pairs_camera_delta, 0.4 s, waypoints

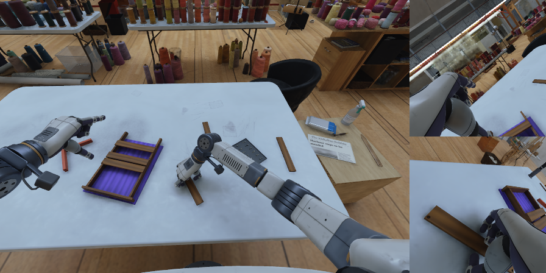R -67 197 735, 0 65 76, -88 36 -32, 26, tips 16 19 106, 16 75 108, 6 43 74, -10 40 66, -21 39 59. L -319 0 502, 17 12 98, -24 97 -8, 72, tips 15 12 123, 15 -106 124, 6 -43 74, -10 -40 66, -21 -39 59. Base. Head -3 49. Camera 683, 0 -65 -76

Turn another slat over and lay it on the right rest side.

R: position x=+0 y=+1 z=+2 grip=-5 thumb thumb_x=+0 thumb_y=+2 thumb_z=+0 index index_x=+0 index_y=-2 index_z=+0 middle middle_x=+0 middle_y=+0 middle_z=-1 ring ring_x=+0 ring_y=+0 ring_z=-1 little little_x=+0 little_y=+0 little_z=+0 | L: position x=+0 y=+0 z=+0 rotation rx=+0.0 ry=-0.1 rz=+0.1 grip=-1 thumb thumb_x=+0 thumb_y=+0 thumb_z=+0 index index_x=+0 index_y=+0 index_z=+0 middle middle_x=+0 middle_y=+0 middle_z=+0 ring ring_x=+0 ring_y=+1 ring_z=+0 little little_x=+0 little_y=+0 little_z=+0 | base forward=+0 left=+1 turn_left=+0.0
